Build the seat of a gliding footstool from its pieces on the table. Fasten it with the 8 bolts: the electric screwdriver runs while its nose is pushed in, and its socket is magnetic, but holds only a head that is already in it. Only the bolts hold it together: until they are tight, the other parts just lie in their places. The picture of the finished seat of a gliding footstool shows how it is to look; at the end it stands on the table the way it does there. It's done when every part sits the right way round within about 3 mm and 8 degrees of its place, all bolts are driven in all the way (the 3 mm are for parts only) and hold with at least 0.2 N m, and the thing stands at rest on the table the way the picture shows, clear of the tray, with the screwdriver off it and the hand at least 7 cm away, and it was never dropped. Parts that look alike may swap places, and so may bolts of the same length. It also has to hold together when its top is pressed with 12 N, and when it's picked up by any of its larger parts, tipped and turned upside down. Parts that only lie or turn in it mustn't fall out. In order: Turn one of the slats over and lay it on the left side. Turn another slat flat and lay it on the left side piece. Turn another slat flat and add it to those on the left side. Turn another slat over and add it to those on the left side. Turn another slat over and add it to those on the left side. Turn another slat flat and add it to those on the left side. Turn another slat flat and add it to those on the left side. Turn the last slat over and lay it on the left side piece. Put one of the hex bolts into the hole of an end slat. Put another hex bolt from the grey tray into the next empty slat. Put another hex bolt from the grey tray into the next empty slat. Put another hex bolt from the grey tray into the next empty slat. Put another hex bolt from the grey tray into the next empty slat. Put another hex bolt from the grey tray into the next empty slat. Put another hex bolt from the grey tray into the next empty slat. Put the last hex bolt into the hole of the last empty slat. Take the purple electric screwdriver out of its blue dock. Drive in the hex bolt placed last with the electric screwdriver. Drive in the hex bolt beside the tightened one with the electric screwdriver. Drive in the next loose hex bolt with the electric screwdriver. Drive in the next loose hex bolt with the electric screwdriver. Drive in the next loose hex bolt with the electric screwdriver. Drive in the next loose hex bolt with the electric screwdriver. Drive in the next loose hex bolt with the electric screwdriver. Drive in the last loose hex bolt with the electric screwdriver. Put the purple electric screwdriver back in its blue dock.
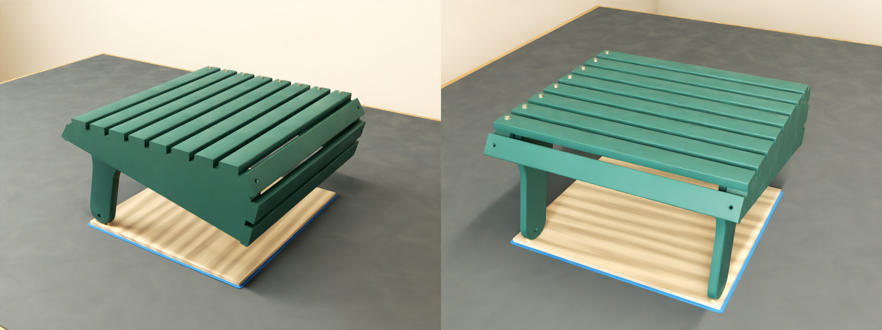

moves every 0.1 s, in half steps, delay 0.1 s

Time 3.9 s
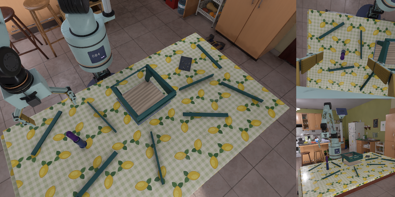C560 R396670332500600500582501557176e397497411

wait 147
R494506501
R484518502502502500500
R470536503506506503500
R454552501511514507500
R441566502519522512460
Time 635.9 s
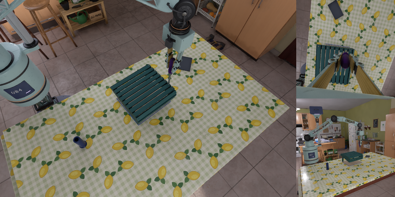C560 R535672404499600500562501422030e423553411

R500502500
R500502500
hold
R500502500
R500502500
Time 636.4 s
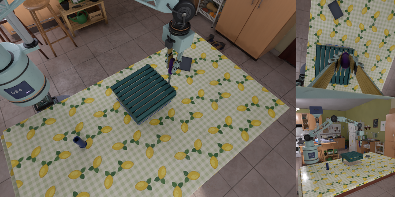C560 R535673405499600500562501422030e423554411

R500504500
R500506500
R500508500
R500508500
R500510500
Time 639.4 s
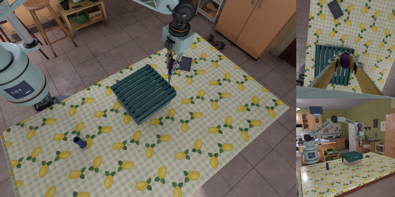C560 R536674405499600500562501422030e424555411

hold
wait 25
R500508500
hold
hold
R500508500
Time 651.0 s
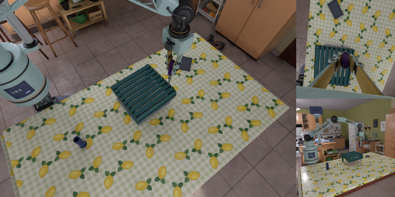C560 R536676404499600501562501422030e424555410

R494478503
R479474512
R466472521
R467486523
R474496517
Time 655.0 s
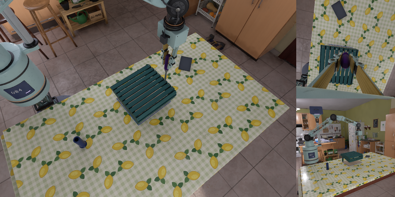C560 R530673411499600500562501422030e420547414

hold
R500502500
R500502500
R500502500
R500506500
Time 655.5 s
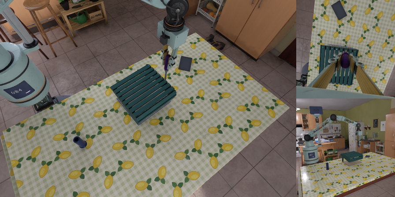C560 R530673411499600500562501422030e420548414

R500508500
R500508500
R500508500
hold
R502508500
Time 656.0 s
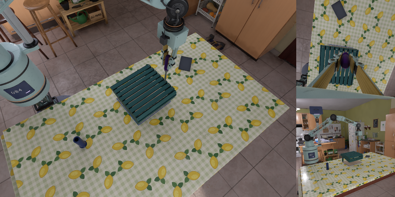C560 R530674411499600501562501422030e420548414

R502508500
R500510500
R500510502
R498508500
hold
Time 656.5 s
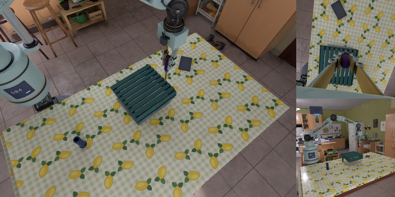C560 R530674411500600500562500422030e420548414

hold
hold
hold
hold
hold
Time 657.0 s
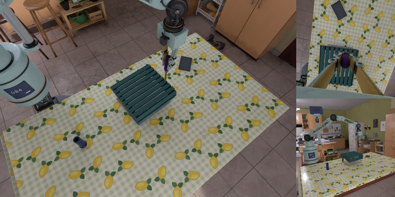C560 R530674411500600501562501422030e420548414

hold
hold
hold
hold
hold
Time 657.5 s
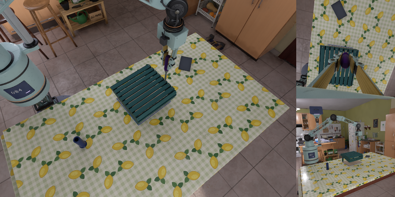C560 R530674411500600501562501422030e420548414

hold
hold
hold
hold
hold
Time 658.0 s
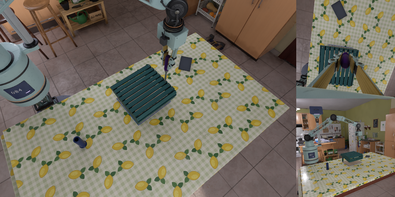C560 R530674411500600501562501422030e420548414

hold
hold
hold
hold
hold
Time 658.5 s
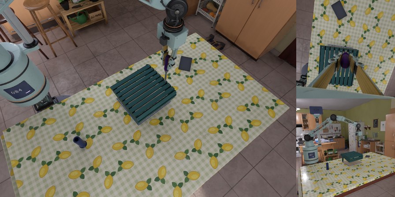C560 R530674411500600501562501422030e420548414

hold
hold
hold
hold
hold
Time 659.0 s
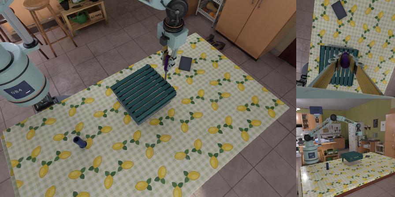C560 R530674411500600501562501422030e420548414

hold
hold
hold
hold
hold
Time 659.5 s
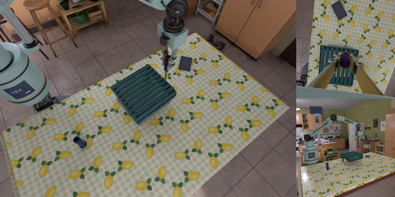C560 R530674411500600501562501422030e420548414

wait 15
R500506500
R500508498
hold
hold
hold
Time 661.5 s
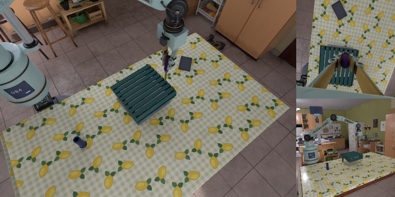C560 R530675411500600501562501422030e420548414

hold
hold
hold
R500508500
hold
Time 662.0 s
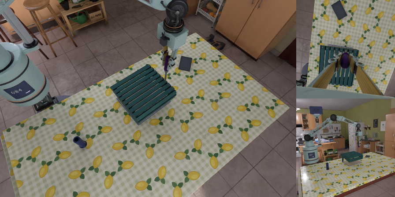C560 R530675411500600501562501422030e420548414

hold
hold
hold
R502508500
hold
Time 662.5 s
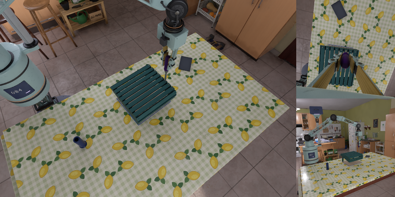C560 R530675411499600501562501422030e421549414

hold
hold
R500508498
hold
hold
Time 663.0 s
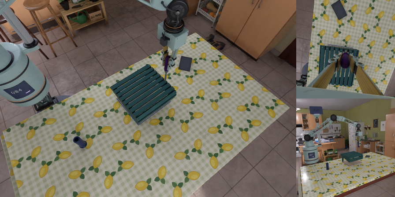C560 R530675411499600501562501422030e421549414

hold
hold
hold
R500508498
hold
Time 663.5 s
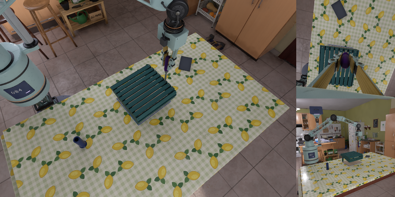C560 R530675411499600501562501422030e421549414

R500508500
hold
R500508500
hold
hold
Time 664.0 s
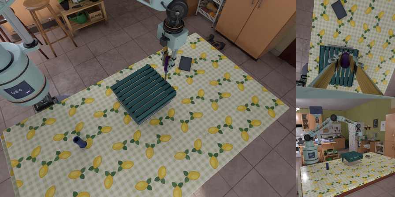C560 R530676411499600501562501422030e421549414

hold
hold
R500508498
hold
hold
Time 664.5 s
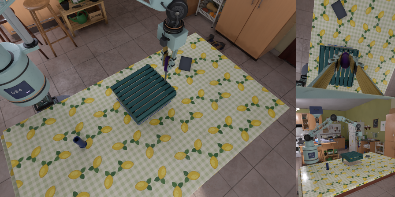C560 R530676411499600501562501422030e421549414

R502508500
hold
hold
hold
R500508500
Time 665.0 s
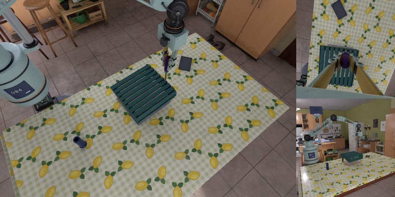C560 R530676411499600501562501422030e421549414

R500510500
hold
R500508500
hold
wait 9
R500502500
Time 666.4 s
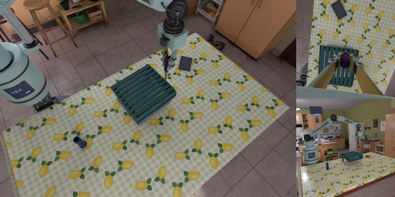C560 R530676411499600501562501422030e421549414

R500486500
R492476503
R476474514
R466478521
R468490521
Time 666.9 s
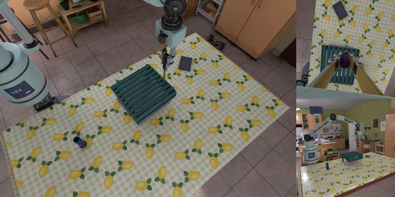C560 R526671414500600500562500422030e417542416

R476496516
hold
R496498502
hold
hold
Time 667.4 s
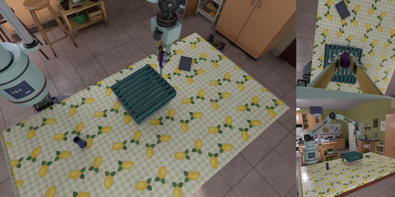C560 R523671416499600500562501422030e415540417

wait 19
R502498502
R505500507
R509502509
R509502507
R508500505
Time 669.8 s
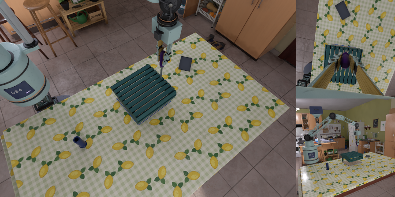C560 R524672417499600500562501422030e416542418

R506502505
hold
R500502500
R498500500
R500502500
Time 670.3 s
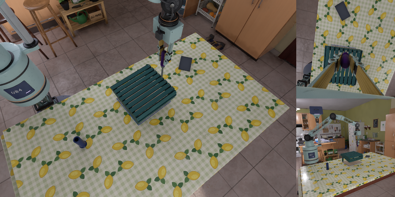C560 R525672418499600500562501422030e416542418

R500502500
R500502500
R500502502
R500504502
R500506500
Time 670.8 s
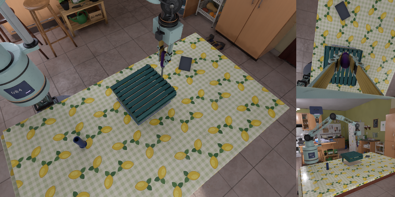C560 R525673418500600500562501422030e417543418

R500508500
hold
R498508500
hold
R500508500
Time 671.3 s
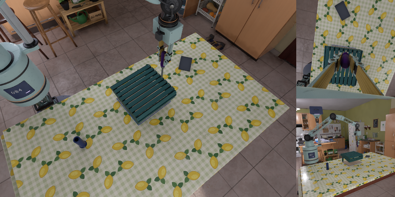C560 R525674418500600500562500422030e417543418

R500508500
R500508500
hold
hold
R500508500
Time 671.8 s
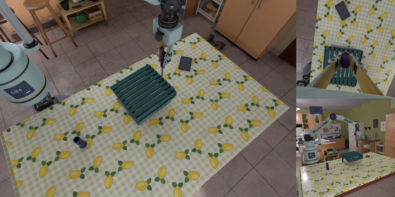C560 R525674418500600501562501422030e417543418

hold
hold
hold
hold
hold
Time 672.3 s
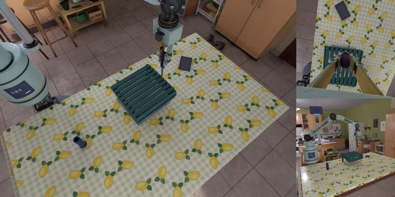C560 R525674418499600500562501422030e417543418

hold
hold
hold
hold
hold
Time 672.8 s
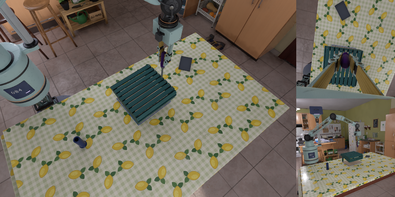C560 R525674418499600500562501422030e417543418

hold
hold
hold
hold
hold
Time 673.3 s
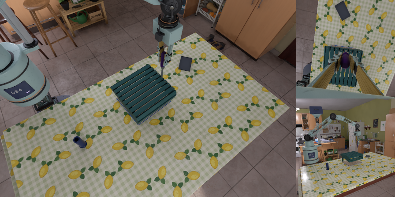C560 R525674418499600500562501422030e417543418

hold
hold
hold
hold
hold
hold
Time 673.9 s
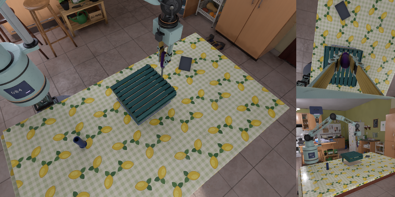C560 R525674418499600500562501422030e417543418

hold
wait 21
R498506500
hold
R500508500
hold
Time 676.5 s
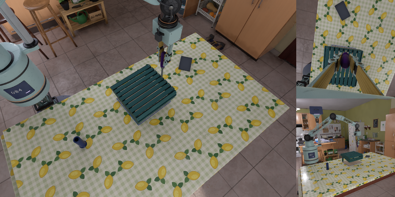C560 R525674418500600500562500422030e417543418

hold
hold
hold
hold
hold
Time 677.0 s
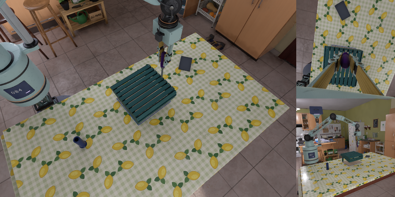C560 R525675418499600500562501422030e417543418

hold
hold
R500508500
hold
R498508500
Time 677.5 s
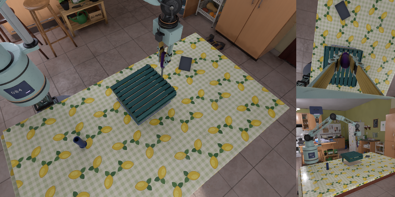C560 R525675418499600500562501422030e417544418

hold
hold
hold
R500508500
hold
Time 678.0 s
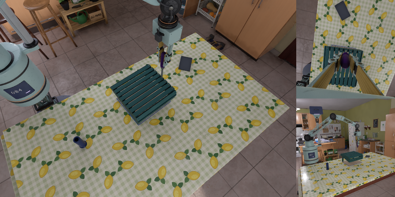C560 R525675418500600500562500422030e417543418

R500508500
hold
R500508500
hold
hold
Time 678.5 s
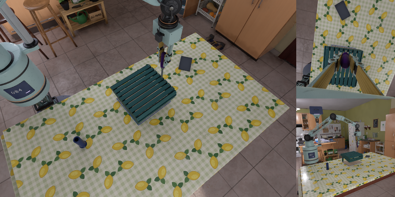C560 R525675418500600500562501422030e417543418

R500508500
hold
R498510500
hold
hold
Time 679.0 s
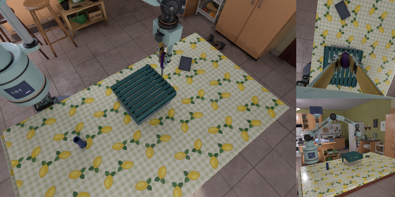C560 R525676418500600500562500422030e417543418

hold
hold
R500508500
hold
hold
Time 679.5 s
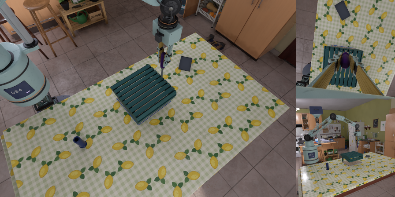C560 R525676418500600500562500422030e417543418

R500508500
R500510500
hold
hold
hold
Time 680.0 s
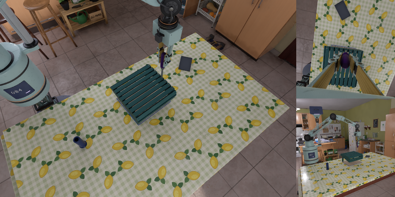C560 R525676418500600500562500422030e417544418

hold
hold
hold
hold
R500508500
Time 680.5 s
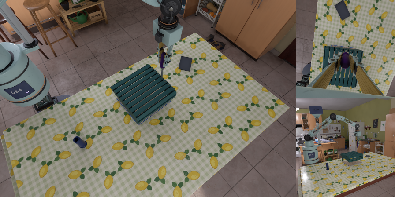C560 R525676418500600500562500422030e417544418

hold
hold
hold
hold
hold
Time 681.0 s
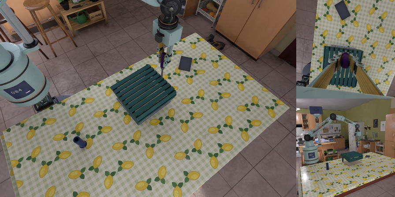C560 R525676418500600500562500422030e417544418

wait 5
R500504500
R500490500
R496478502
R481474512
R467472523
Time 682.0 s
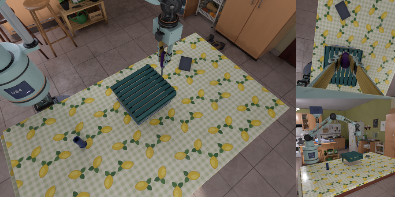C560 R523673419499600501562501422030e416541418

R467484525
R476496518
R487504509
hold
R500498500
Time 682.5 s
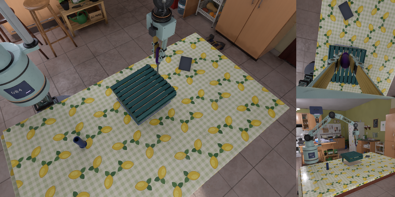C560 R518671423500600500562500422030e412536421

hold
R498498502
hold
hold
hold
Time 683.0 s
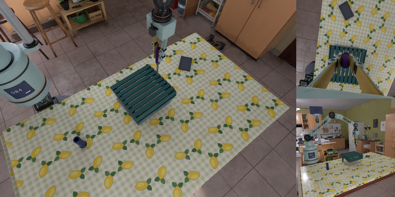C560 R518671423499600500562501422030e412536421

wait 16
R504498502
R510500505
R509502507
R507504507
R506502505
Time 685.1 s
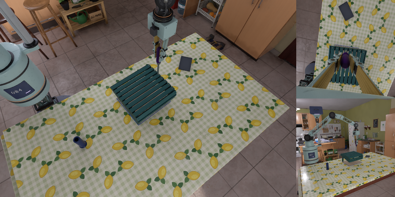C560 R519672424499600500562501422030e413538422

R504502502
hold
R500500500
R500500500
R500502500
